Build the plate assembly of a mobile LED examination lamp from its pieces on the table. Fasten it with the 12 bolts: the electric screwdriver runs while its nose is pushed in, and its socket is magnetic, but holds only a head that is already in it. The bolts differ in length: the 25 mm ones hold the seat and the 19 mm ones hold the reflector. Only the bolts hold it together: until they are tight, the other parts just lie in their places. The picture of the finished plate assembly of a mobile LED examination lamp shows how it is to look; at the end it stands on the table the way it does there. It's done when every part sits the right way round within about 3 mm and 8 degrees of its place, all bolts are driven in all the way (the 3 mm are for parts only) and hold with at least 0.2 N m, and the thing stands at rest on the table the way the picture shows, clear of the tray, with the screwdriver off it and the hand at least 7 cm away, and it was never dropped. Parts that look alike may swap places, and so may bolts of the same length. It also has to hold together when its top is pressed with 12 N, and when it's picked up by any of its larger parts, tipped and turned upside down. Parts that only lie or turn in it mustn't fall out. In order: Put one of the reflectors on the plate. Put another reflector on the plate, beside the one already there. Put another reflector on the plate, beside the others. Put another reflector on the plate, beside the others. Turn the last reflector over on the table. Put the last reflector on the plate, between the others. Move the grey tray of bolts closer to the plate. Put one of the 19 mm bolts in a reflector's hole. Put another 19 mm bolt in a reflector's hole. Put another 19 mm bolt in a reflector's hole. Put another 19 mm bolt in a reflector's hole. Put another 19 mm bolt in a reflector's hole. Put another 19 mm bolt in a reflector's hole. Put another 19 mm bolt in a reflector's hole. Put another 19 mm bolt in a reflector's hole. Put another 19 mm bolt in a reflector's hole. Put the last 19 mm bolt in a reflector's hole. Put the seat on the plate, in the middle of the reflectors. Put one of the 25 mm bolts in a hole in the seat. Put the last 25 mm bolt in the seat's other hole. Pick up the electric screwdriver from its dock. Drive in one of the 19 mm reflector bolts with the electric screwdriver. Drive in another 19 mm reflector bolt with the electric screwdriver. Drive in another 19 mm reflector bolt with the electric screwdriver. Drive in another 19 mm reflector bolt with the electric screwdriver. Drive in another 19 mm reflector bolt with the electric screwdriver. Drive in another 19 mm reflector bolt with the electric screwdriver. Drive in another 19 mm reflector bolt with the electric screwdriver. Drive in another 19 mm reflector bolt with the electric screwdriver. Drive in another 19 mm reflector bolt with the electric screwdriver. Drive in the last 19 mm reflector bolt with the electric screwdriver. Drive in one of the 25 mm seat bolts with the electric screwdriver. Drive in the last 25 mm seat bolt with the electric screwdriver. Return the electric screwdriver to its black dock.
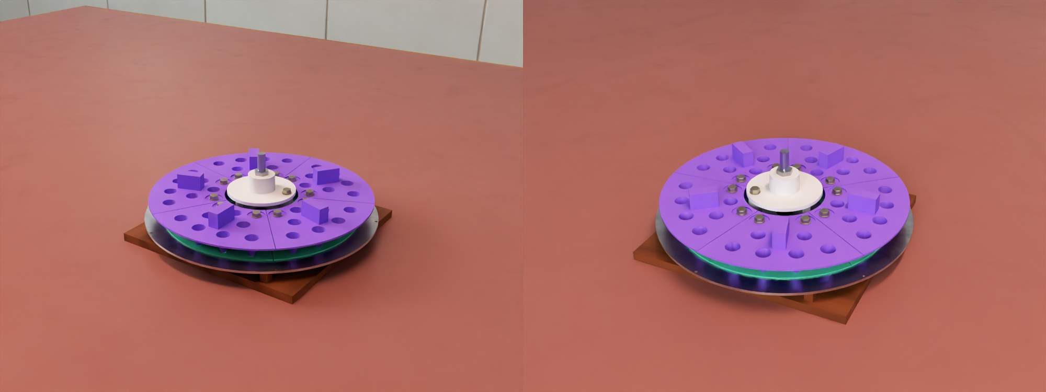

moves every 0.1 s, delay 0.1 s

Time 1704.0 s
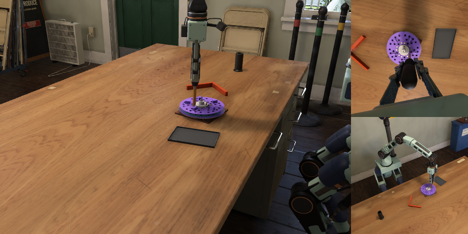C525 R516584529500600501497501400032e598484531

hold
hold
hold
hold
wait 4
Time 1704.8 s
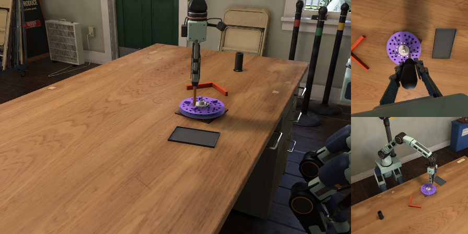C525 R516584529500600501497501400032e598484531

hold
hold
hold
hold
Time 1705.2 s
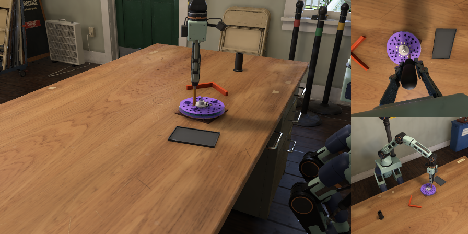C525 R516584529500600501497501400032e598484531

hold
hold
hold
hold
hold
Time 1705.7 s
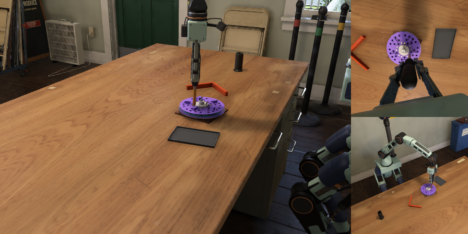C525 R516584529500600501497501400032e598484531

hold
hold
hold
hold
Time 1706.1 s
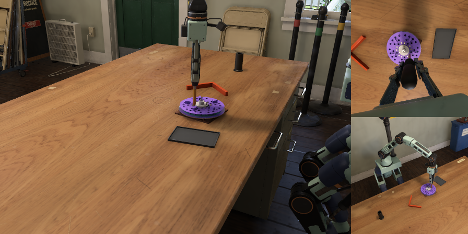C525 R516584529500600501497501400032e598484531

hold
hold
hold
hold
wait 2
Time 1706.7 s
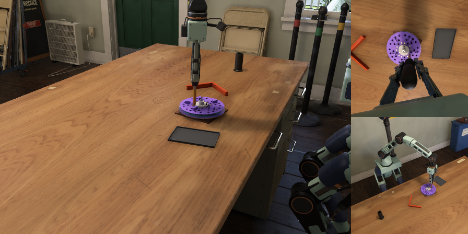C525 R516584529500600501497501400032e598484531

hold
hold
hold
hold
hold
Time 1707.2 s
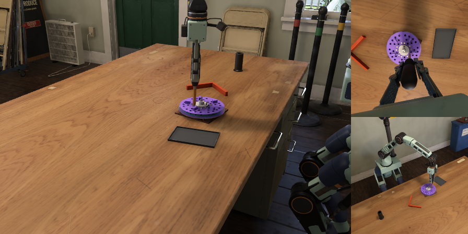C525 R516584529500600501497501400032e598484531

hold
hold
hold
hold
hold
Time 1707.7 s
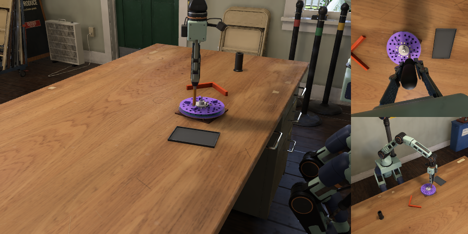C525 R516584529500600501497501400032e598484531

hold
hold
hold
hold
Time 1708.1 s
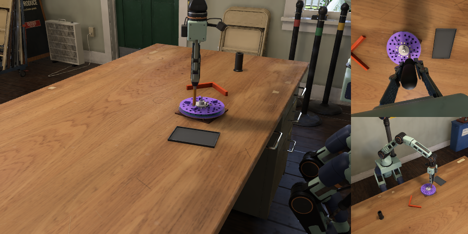C525 R516584529500600501497501400032e598484531

hold
hold
hold
hold
hold
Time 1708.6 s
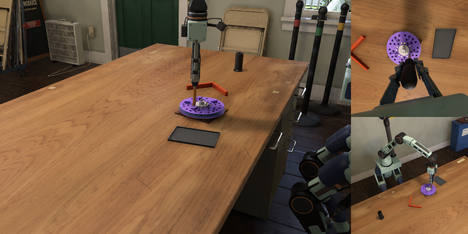C525 R516584529500600501497501400032e598484531

hold
hold
hold
hold
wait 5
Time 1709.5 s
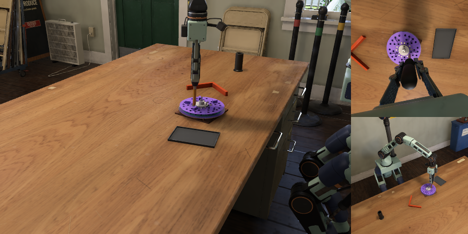C525 R516584529500600501497501400032e598484531

hold
hold
hold
hold
hold
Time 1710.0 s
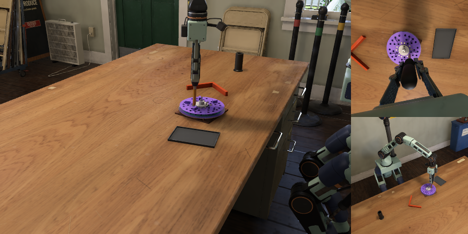C525 R516584529500600501497501400032e598484531

hold
hold
hold
hold
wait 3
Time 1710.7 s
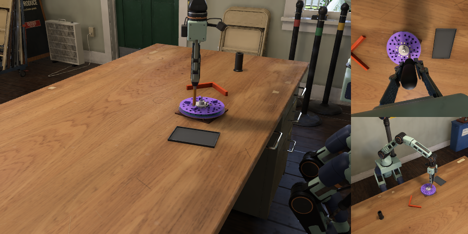C525 R516584529500600501497501400032e598484531

hold
hold
hold
hold
hold
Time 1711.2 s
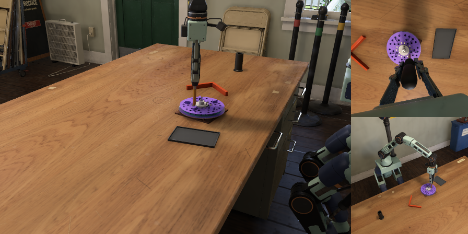C525 R516584529500600501497501400032e598484531

hold
hold
hold
hold
